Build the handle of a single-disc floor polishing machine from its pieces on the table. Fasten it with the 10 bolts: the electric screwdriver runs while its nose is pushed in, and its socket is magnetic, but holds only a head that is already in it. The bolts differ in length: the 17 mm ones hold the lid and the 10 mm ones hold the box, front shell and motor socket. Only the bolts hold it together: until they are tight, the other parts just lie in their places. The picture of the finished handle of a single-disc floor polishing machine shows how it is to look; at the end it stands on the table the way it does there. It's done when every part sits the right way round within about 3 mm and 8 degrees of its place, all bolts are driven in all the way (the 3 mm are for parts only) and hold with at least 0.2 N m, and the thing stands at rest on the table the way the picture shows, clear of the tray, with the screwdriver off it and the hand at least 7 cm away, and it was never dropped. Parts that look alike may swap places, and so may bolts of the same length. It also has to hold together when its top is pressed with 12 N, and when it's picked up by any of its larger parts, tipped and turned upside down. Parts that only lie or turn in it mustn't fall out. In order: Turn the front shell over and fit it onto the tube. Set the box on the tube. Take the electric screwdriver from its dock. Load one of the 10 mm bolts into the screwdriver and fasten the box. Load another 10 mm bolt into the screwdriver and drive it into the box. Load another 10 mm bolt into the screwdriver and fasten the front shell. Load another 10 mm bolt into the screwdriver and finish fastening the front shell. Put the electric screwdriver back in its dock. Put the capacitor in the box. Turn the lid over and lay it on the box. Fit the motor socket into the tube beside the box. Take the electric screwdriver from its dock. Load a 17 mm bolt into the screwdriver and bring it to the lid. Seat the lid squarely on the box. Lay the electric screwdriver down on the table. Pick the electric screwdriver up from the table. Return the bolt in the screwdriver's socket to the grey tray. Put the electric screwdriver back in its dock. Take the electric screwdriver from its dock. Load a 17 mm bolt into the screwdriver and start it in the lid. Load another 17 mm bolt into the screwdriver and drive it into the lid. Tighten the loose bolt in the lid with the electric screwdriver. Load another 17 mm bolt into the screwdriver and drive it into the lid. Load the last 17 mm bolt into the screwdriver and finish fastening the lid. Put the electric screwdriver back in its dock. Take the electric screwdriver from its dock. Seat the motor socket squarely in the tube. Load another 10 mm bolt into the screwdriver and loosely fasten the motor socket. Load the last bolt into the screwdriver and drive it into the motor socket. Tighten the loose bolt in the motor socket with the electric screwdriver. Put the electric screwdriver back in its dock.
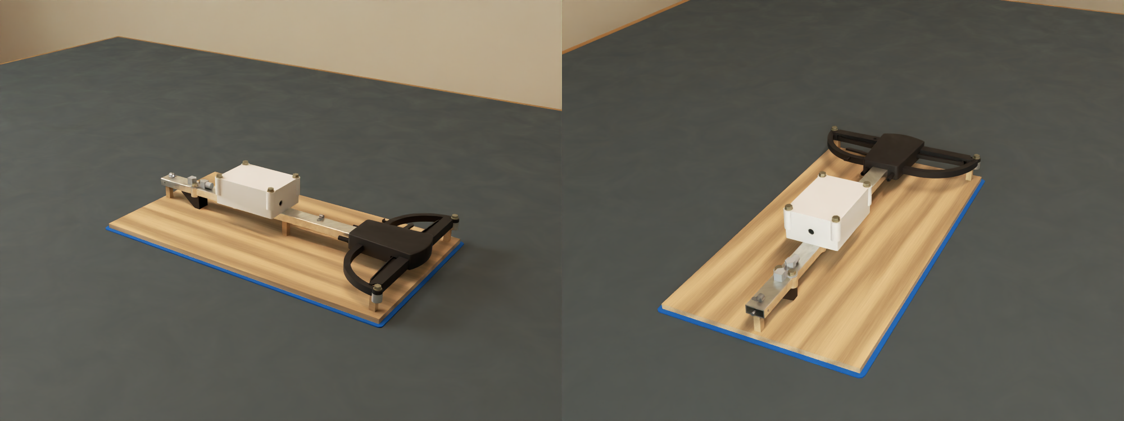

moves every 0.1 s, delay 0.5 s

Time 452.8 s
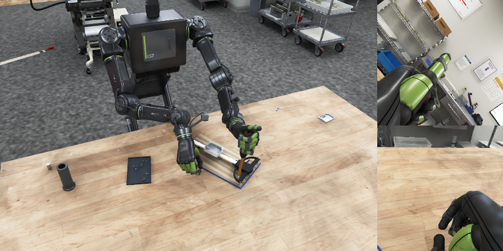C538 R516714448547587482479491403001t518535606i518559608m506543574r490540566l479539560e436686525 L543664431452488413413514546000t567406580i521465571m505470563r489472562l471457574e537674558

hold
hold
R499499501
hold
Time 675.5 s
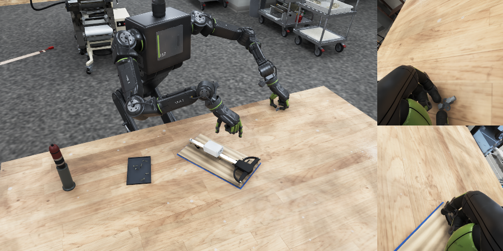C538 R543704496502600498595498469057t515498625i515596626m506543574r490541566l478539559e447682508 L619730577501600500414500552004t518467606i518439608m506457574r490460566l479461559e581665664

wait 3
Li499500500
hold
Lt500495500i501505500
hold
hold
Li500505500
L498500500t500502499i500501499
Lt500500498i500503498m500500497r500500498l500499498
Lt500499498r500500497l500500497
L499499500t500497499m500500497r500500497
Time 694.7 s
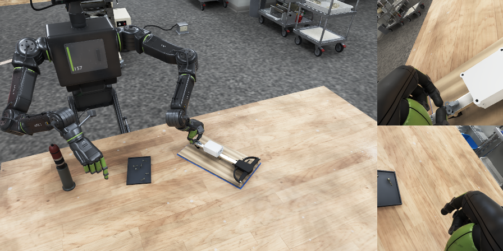C538 R417704441501600498580498440057t515498625i515596626m506543574r490541566l478539559e331682483 L509720501506600503441506419000t518463606i519446608m507456565r490458558l479459552e498648549

L499499500494499499500
L499500500
hold
hold
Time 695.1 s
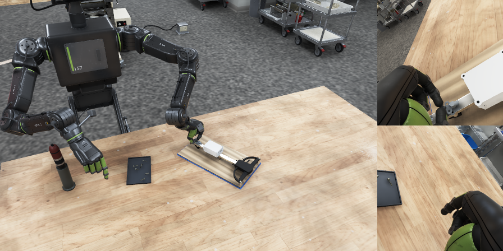C538 R417704441501600498580498440057t515498625i515596626m506543574r490541566l478539559e331682483 L509720500508600496443501418000t518463606i519446608m507456565r490458558l479459552e499647551

hold
L499499501
hold
hold
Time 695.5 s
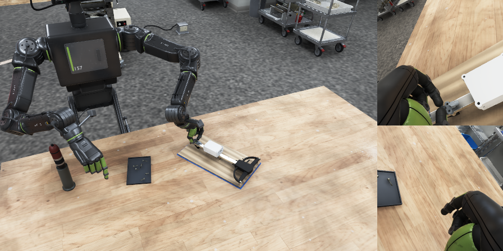C538 R417704441501600498580498440057t515498625i515596626m506543574r490541566l478539559e331682483 L509720500508599492443498418000t518463606i519446608m507456565r490458558l479459552e500647553

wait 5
L499499501499499497500
L499500501499499494500e498498496
L498501501499499492500
L497500500499498491500
L498499500499498493500
L499500501499499495500e498508499
L499500501
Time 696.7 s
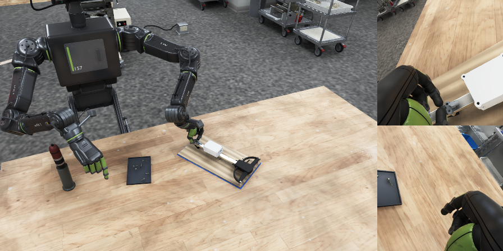C538 R417704441501600497580498440057t515498625i515596626m506543574r490541566l478539559e331683483 L509720500511599492444499417000t518463606i519446608m507456565r490458558l479459552e500647552

L499501501
L499501500
L499501501
hold
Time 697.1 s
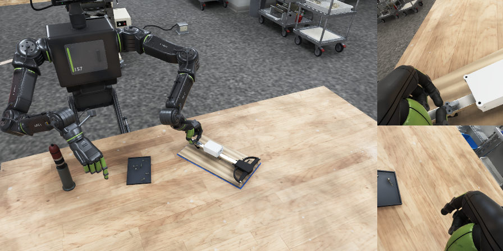C538 R417704441501600498580498440057t515498625i515596626m506543574r490541566l478539559e331683483 L509721500522597491446504416000t518463606i519446608m507456565r490458558l479459552e499649551

hold
hold
hold
hold
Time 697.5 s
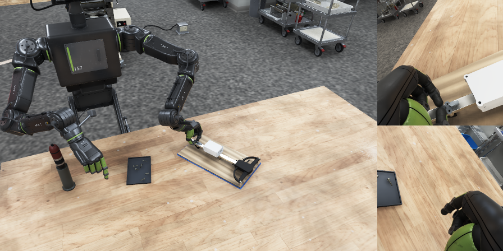C538 R417704441501600498580498440057t515498625i515596626m506543574r490541566l478539559e331682483 L509722500523597490446505416000t518463606i519446608m507456565r490458558l479459552e499650551

Lt500497499i500502499
Lt500499500i500501500
Lt500502500i500498500
Lt500504501i500496500
Lt500504500
Lt500501500i499496500m500501504r500500503l500501503
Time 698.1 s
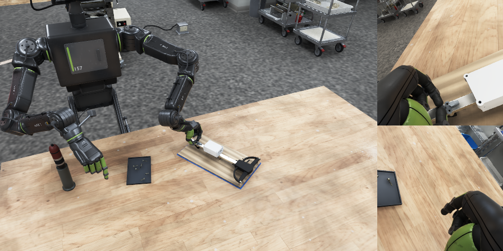C538 R417704441501600498580498440057t515498625i515596626m506543574r490541566l478539559e331682483 L509722500523597490446505416000t518463606i519446608m507456565r490458558l479459552e499650551

Li499497500m500500506r500500504l500501504
Lm500501507r500501503l500501502
Lt500501500i500498500m500500505r500500502l500500502
Li500499500r500500502l500500503
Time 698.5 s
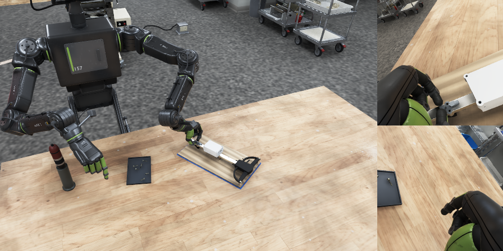C538 R417704441501600498580498440057t515498625i515596626m506543574r490541566l478539559e331682483 L509722500523597490446505416002t518467607i519443608m507456565r490458558l479459552e499650551

L499498500m500500502
L499495500r500500502
L499489501r500500502l500500501
L499481501
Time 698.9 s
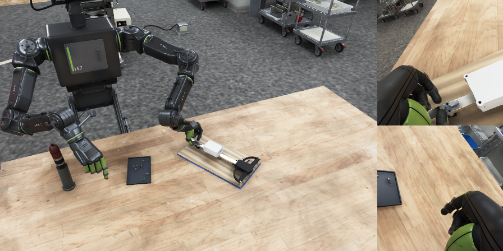C538 R417704441501600498580498440057t515498625i515596626m506543574r490541566l478539559e331682483 L509722500523597490446505416004t518467607i518439608m507457572r490459562l478460556e499650551

L500476500r500501502l501501501
L500478500
L499484500
L499491500
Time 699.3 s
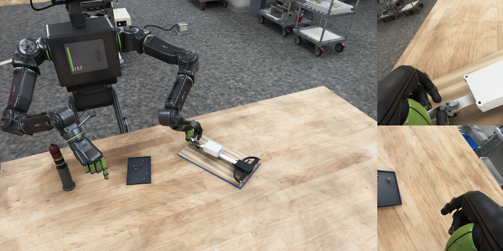C538 R417704441501600498580498440057t515498625i515596626m506543574r490541566l478539559e331682483 L509720500523597491446505416004t518467607i518439608m507457574r490459564l478460559e499649551

hold
hold
hold
hold
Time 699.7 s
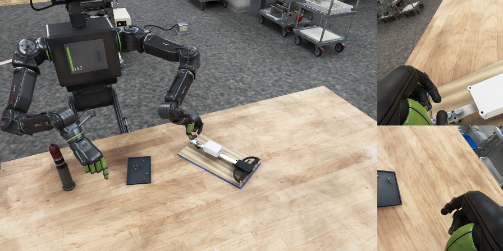C538 R417704441501600497580498440057t515498625i515596626m506543574r490541566l478539559e331682483 L509712500523597490446505416004t518467607i518439608m507457574r490460566l479461560e500645552

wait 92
Lt505498501i500496502m499500503
Lt522489503i498476511m499498520r500503508l500500503
Lt540473498i504441505m497464549r497485541l499498520
Lt543459486i513429488m498411538r491439553l488471543
Lt528456476i516446476m501395503r487397520l475428529
Lt512471480i511474480m502428477r490413489l473423501
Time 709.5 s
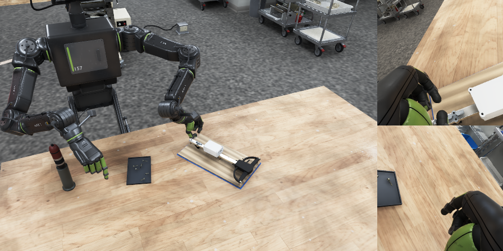C538 R417704441501600498580498440057t515498625i515596626m506543574r490541566l478539559e331682483 L509711499523597490446505416005t521466607i518436610m506457576r490460566l479461560e500645552

Lt503488490i506491489m502472479l484451482
Lt497495497m501490489r499486485l496483486
Lr500494492l499494493
Li500499499l499496496
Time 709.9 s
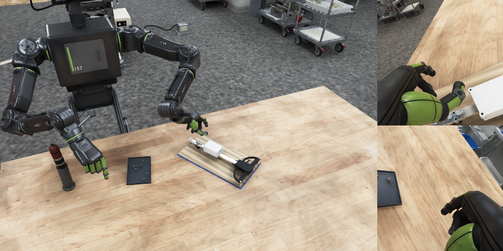C538 R417704441501600498580498440057t515498625i515596626m506543574r490541566l478539559e331682483 L509711499523597490446505416047t571422592i531360600m505360615r479378616l461411605e500645552

Lt499499500
Ll499498498
hold
hold
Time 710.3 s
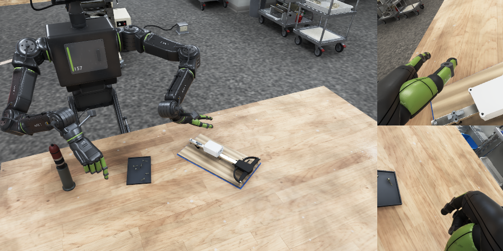C538 R417704441501600498580498440057t515498625i515596626m506543574r490541566l478539559e331682483 L509711499523597491446505416050t570414587i534354593m506343598r477354597l452380585e500645552

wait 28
R498498499 L497498500500501500500i499507508m500507508r500504504l502505507
R496494495 L492497497501505503500i498512513m500512513r501509509l503510511
R492488488 L484495492502511507500i498512513m500511511r501507507
R486480477500501500500 L472492486502519511500i499506506m500505505r501506504l502508507
R481475468 L461489481502525515500i500505504m500506505r500503501
R476475464500502500500 L455488477501529518500i500503502r500497496e496491493
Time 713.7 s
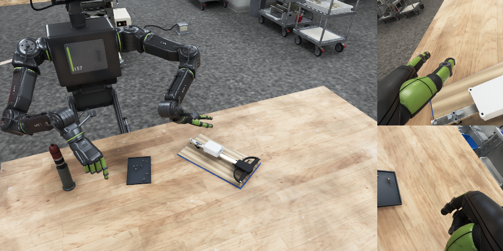C538 R417704441501600498580498440057t515498625i515596626m506543574r490541566l478539559e331682483 L509711499523597490446505416049t569413587i534354593m506343598r477355598l450376582e500645552

R472478463 L454489475499531519500r499496496
R467483465501502500500 L454488476497532519500m500502501
R461488469 L455487477494531519500r500496496
R454493476500502500500 L456488477492530520500r500496496
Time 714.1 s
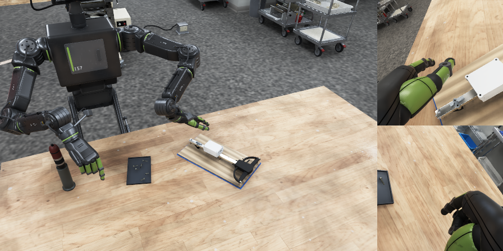C538 R412697431501600498579498439057t515498625i515596626m506543574r490541566l478539559e330677480 L498709493505599490426497433036t569413587i532367607m506356611r479370612l454388595e500643551

R449496483500502500500 L456489476489530520500e500502500
R449498496500502500500 L455488476487529520500r499496496
R449498506500502500500 L455488476485527521500m500502502r499491491
R449499515500502501500 L456489477483526521500t499498500i500501501m500503503r499492492l500501501
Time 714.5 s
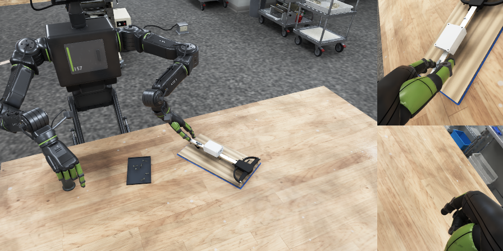C538 R401690418501600499578499437057t515498625i515596626m506543574r490541566l478539559e326670477 L479704484477597491409475468033t569413587i532369608m506360615r479369612l454389595e499641549

R451498519501502501500 L456489476481524521500t496497499i500502501m500503503r499494494
R454496521 L455489476479522522500t496497499e496521498
R459494520501501500500 L455490476477520522500t499499500i499502501
R469494516 L454491476475518522500t497498499i499503502
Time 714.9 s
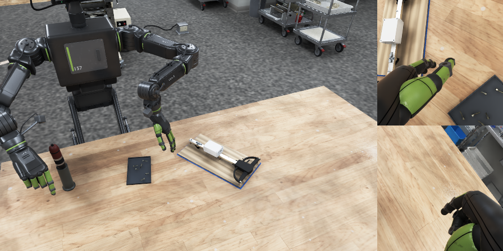C538 R379689412501600499576499435057t515498625i515596626m506543574r490541566l478539559e311670480 L459699473446584494416447514033t569413587i532369609m506361615r479368611l454389595e498643549

R481495511 L453492476475516523500t499499499i499503503
R492497506 L454493476474514523500t501501500i500503503
L455492476472512523500t499500499i500503502
L454492476472509523500t498499499i500502501
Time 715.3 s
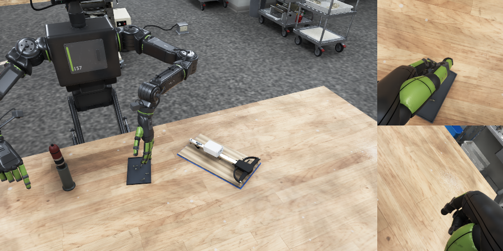C538 R359688419500600499574499433057t515498625i515596626m506543574r490541566l478539559e293671488 L439694463421562497448436557027t565410586i532371610m506364618r478364607l454390596e497652548

L453493477472506523500t497498499
L454494479473504522500t498499499i500501500
L458495483476502520500
L464496492483501515500i500501501
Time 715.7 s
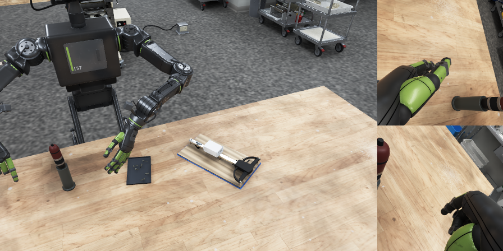C538 R351687423500600500574499433057t515498625i515596626m506543574r490541566l478539559e289670491 L418689452406533500484453587025t565409586i531375613m506364618r478364607l454390596e487670544

L472497500490500510500i499502502
L483497504i499503502
L491498505e498503501
R501498501 L497499504i500501500
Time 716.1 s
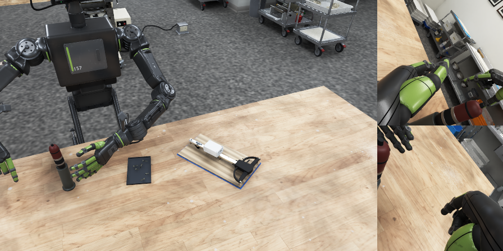C538 R351687423500600500574500433057t515498625i515596626m506543574r490541566l478539559e289670490 L398684442400502503503491600022t562407584i531377614m506364618r478364607l454390596e460690538

Li500501500
Lt507505503i502489493m500496497r501504502l500499499
hold
Lr501503501
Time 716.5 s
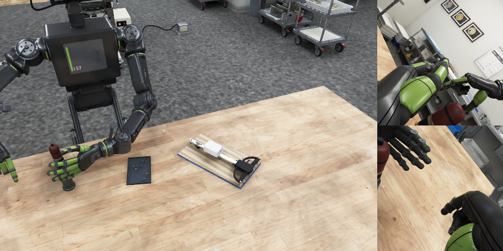C538 R351687423500600500574500433057t515498625i515596626m506543574r490541566l478539559e289670490 L387683441401491504504504600021t561407584i530379616m506364618r478364607l454390596e451694538

Lr500503501
hold
Lt501500500r499495496
Lr499493494
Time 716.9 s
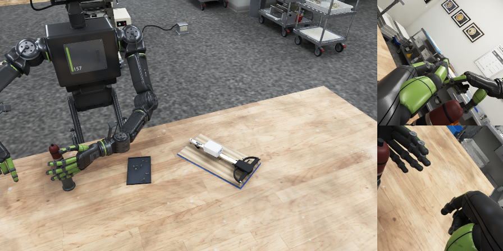C538 R351687423500600500574500433057t515498625i515596626m506543574r490541566l478539559e289670490 L387683441401491504504504600027t565410585i531374612m506362616r479368611l454389596e452694538

hold
hold
hold
hold
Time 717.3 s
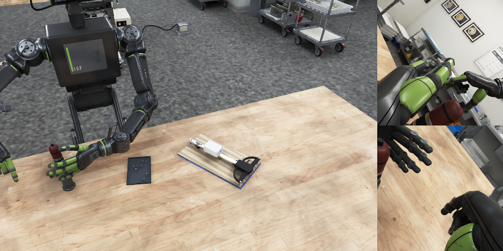C538 R351687423500600500574500433057t515498625i515596626m506543574r490541566l478539559e289670490 L387683442401491504504504600033t568412587i532369609m506360615r480376616l454389595e452694538

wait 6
L498498502
L495498504
L491498507
L487498509
L484498511
L484497511
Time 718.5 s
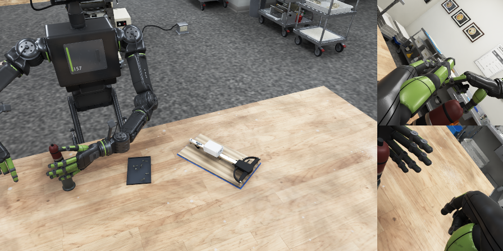C538 R351687423500600500574500433057t515498625i515596626m506543574r490541566l478539559e289670490 L387683442401491504504504600033t569412587i532369609m506360615r479372614l454389595e452694538

L487497510
L489497509
L491498507
L494498505
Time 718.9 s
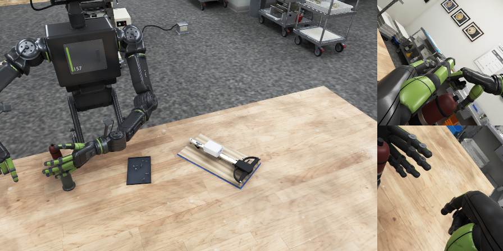C538 R351687423500600500574500433057t515498625i515596626m506543574r490541566l478539559e289670490 L381683445401491504504504600033t569412587i532369609m506360615r479372614l454389595e451696539

L497499503
L499499502
hold
hold
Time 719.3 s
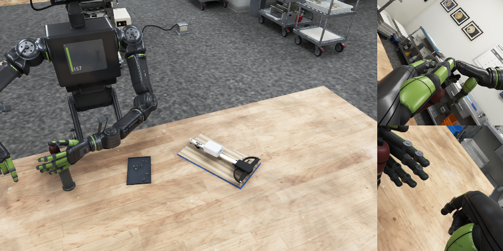C538 R351687423500600500574500433057t515498625i515596626m506543574r490541566l478539559e289670490 L376682448400491504504504600033t569412587i532369609m506360615r479372614l454389595e451697541

hold
Li499502501
Lt499499499i497512505m500504502r500501500
Lt498496496i494531506m499525507r502511503l502504502
Lt496494496i493538499m499544503r505530501l508520506
Lt497494495i494534491m499545493r506540494l512534501
Li497518491m500527491r505531490l510532495
